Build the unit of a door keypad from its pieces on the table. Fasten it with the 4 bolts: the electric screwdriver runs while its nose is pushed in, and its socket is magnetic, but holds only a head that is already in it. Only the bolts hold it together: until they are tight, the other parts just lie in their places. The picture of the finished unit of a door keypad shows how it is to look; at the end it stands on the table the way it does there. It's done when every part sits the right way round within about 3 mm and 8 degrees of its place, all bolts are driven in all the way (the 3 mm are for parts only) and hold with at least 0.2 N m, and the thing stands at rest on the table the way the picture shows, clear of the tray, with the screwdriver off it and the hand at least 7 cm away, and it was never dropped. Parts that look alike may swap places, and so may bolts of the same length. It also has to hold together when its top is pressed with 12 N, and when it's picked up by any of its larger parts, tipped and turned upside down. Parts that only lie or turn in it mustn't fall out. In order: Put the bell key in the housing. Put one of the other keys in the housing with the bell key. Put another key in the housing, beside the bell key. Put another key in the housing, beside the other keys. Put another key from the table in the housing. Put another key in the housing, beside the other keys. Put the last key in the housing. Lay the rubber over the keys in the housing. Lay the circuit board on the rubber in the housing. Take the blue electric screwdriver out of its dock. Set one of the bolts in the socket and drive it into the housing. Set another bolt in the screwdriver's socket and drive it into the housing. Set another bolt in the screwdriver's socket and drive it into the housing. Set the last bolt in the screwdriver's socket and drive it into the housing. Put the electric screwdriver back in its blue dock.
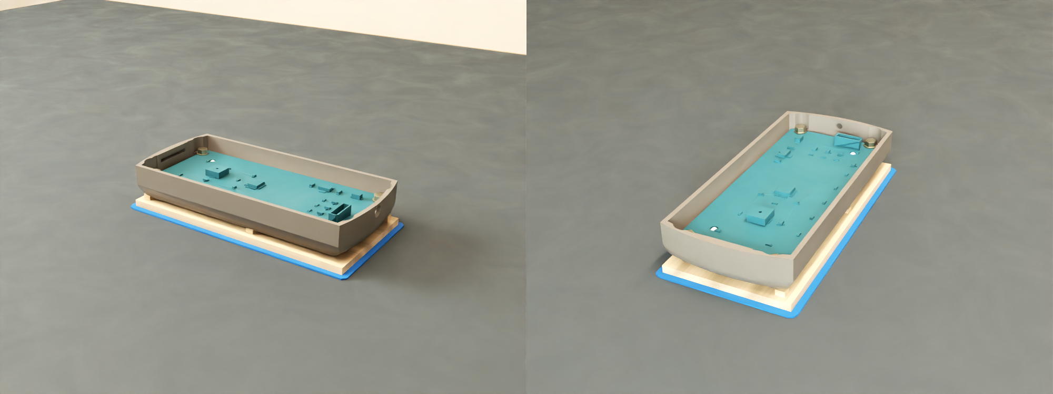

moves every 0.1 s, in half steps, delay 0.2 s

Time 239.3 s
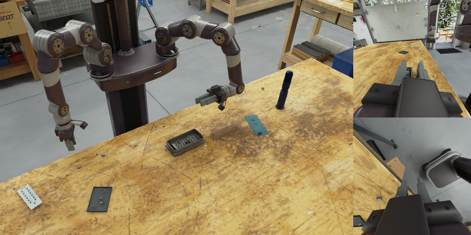C541 R375754495501600500490500600028e380628506 L523714526415500447448526582030e552650571

hold
hold
hold
hold
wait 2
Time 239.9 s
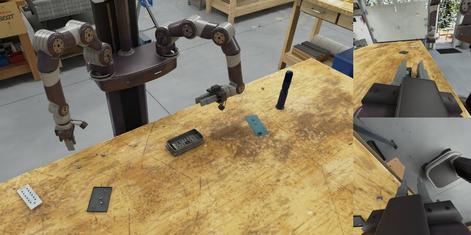C541 R375754495501600501490499600028e380628506 L523714526415500447448526582030e552650571

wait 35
R502496497
R508488486
R517482470
R526484450
R534488436
R537494428
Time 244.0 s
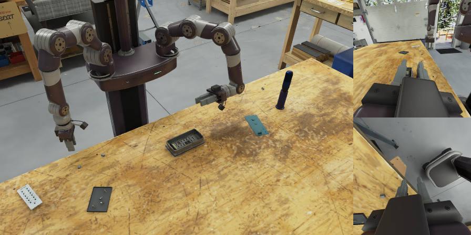C541 R377752491500600501490499600028e383627506 L523714526415500447448526582030e552650571

R538500426
R537504431
R533508440
R522512459
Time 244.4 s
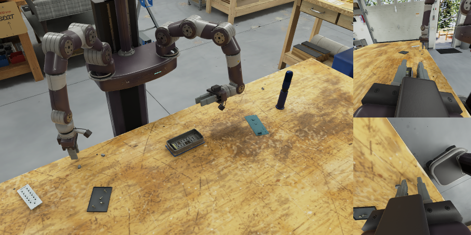C541 R385751476500600501490499600028e390628500 L523714526415500447448526582030e552650571

R510512475
R503506490
hold
hold
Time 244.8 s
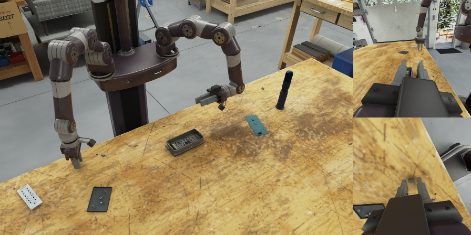C541 R390753467500600501490499600028e395633496 L523714526415500447448526582030e552650571

R500498503500500500500
hold
R500500500
hold
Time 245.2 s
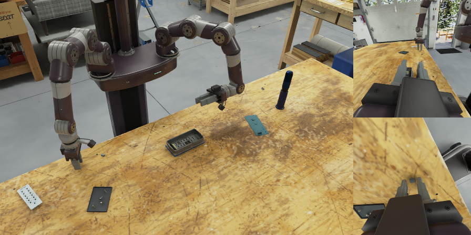C541 R390754466500600501490499600028e395633496 L523714526415500447448526582030e552650571

R499498502
hold
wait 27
R499500502500500500497
R499504502500502500500
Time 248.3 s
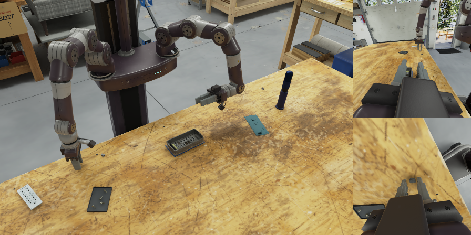C541 R390754466500600501490499600028e395633495 L523714526415500447448526582030e552650571

R500508503500504500500
R500508503
R500506503
hold
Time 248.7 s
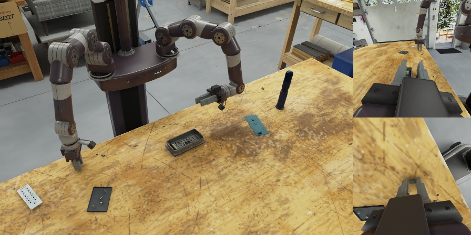C541 R390755466500600501492499600025e394634495 L523714526415500447448526582030e552650571

hold
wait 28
R499498502498500499475
hold
hold
